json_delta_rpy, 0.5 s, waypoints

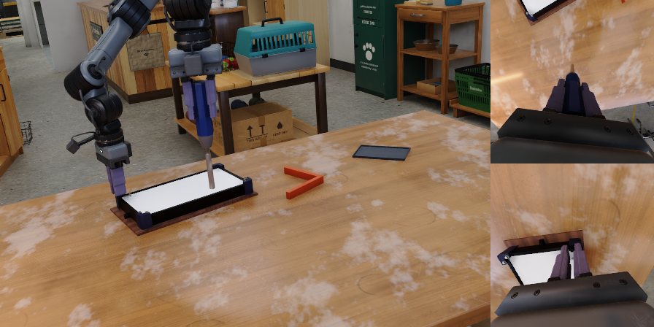R 487 -13 61, 1 0 -100, 5 -100 0, 12. L 400 340 306, 0 1 -100, -83 56 0, 30. Base. Camera 867 1295 583, -47 -81 -35, -84 53 -10

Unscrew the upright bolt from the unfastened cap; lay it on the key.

{"right": {"position": {"x": -0.3, "y": -0.1, "z": 0.0}, "rotation": {"roll": 0.1, "pitch": 0.0, "yaw": -35.0}}, "left": {"position": {"x": 0.2, "y": 0.1, "z": 1.0}, "grip": 0.00}}
